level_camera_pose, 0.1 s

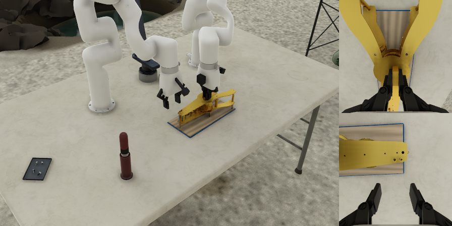R 24 914 1298, 8 99 -9, -76 0 -65, 60. L 183 898 1336, 4 100 5, 69 1 -72, 11. Camera 1020, 1 60 80, 100 -2 0
R506729575508599491424500435060 L546724584504600505569501428011

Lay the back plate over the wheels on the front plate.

L546725584504600505570501428000
